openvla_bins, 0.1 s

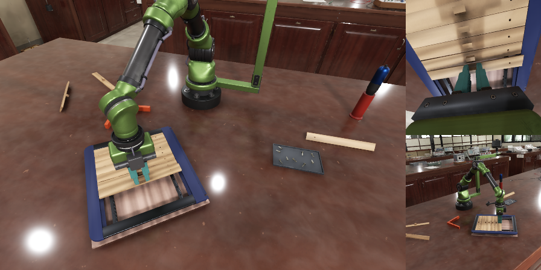R -163 109 572, 1 75 66, 91 -27 30, 17. Camera 508, 2 -75 -66

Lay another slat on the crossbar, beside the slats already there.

128 128 128 128 128 128 0
